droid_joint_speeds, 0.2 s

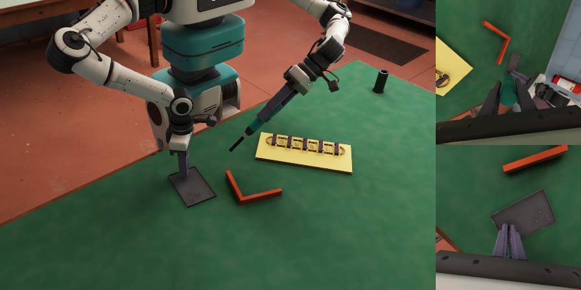R joints 84 65 -124 121 -115 59 21, 321 -295 26, 0 0 -100, 69 -73 0, 6. L joints 67 23 -73 86 -76 68 -116, 429 -77 200, -24 -66 -71, 26 -75 61, 35. Torso joints 409. Base. Camera 1063 -785 854, -59 50 -63, 63 77 1

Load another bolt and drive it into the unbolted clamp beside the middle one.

[0.13, -0.02, -0.05, 0.03, 0.09, 0.03, -0.82, 0.96, 0.06, 0.01, 0.03, 0.04, 0.03, 0.04, 0.07, 0.81, -0.038, 0.000, 0.000, 0.00]
